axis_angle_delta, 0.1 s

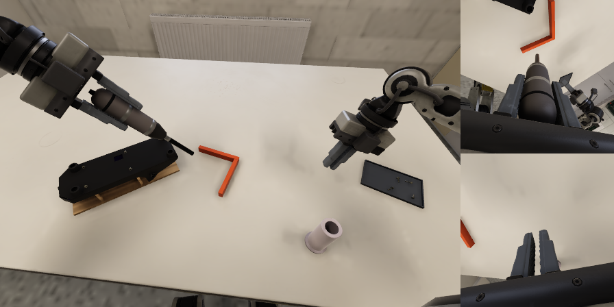R 386 -287 89, -9 35 -93, -29 -91 -31, 8. L 418 146 252, 1 -61 -79, 56 -65 52, 35. Base. Head -6 50. Camera 117 -8 480, 64 -7 -77, -10 -99 0

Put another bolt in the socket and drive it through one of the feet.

right position: -1.3 -4.9 -0.7; rotation: -0.31 0.33 -0.89 11.8; gripper: 0.9
left position: -0.1 -0.6 -0.9; rotation: -0.43 0.53 0.73 2.1; gripper: 2.5
base: 0.0 0.0 0.0
